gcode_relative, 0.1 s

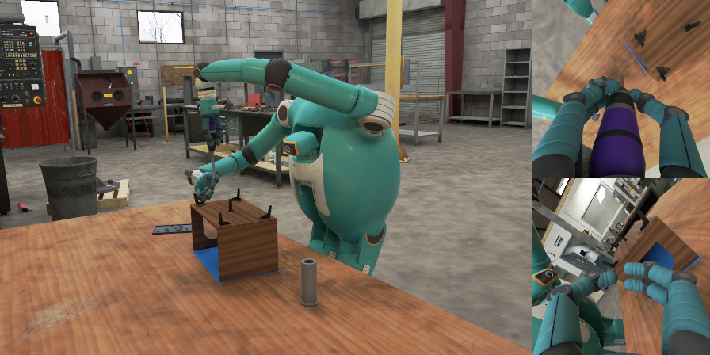R 397 -202 938, 17 98 1, 62 -10 -78, 7, tips 0 -13 129, 12 11 130, -12 11 130. L 399 -161 1111, -7 5 -100, 77 64 -2, 18, tips 0 20 145, 12 -10 146, -12 -20 145. Base. Camera 1099 1338 1319, -51 -84 -20, -85 52 -3

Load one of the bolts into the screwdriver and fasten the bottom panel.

T1 G91 G1 X0.8 Y-14.0 Z-2.1 A-1.7 B3.5 C-0.2 S7.1
T2 G91 G1 X0.4 Y21.9 Z0.7 A0.0 B0.0 C0.0 S3.2
